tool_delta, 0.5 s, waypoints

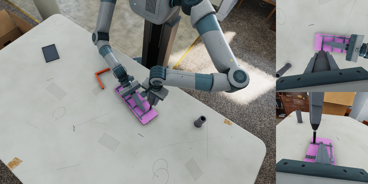R 57 1025 432, 54 48 -69, -79 -1 -62, 0. L 106 916 433, 1 100 0, -80 0 60, 37. Base. Camera 1056, 3 88 47, 100 -3 0

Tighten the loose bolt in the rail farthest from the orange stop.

R492500503500498500500 L500500504500500500463 B500500500
